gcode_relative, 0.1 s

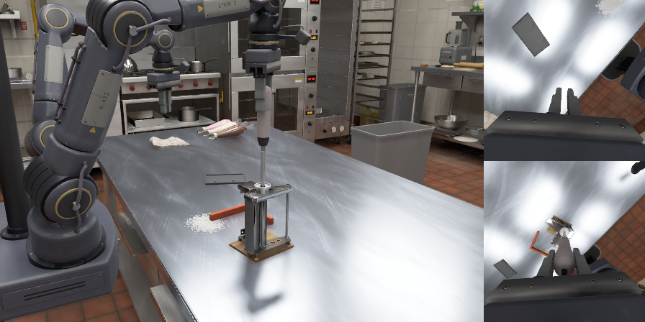R 493 -232 370, 0 0 -100, -72 -69 0, 35. L 433 329 276, 0 0 -100, -87 -50 0, 10. Base. Camera 34 -1049 529, 42 86 -30, 90 -45 0

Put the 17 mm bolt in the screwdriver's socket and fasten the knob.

T1 G91 G1 X-0.3 Y-0.1 Z0.0 A0.0 B0.0 C0.0 S24.8
